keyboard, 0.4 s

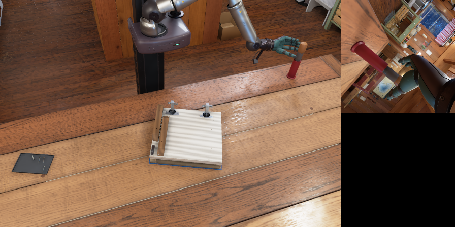R 665 929 1297, 88 7 -46, 45 18 88, 96, tips 15 -12 123, 21 105 124, 4 107 125, -13 106 121, -28 101 104. Base. Camera 1087, 1 74 68, 100 -1 0

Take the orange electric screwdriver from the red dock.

> d13 f1 s9
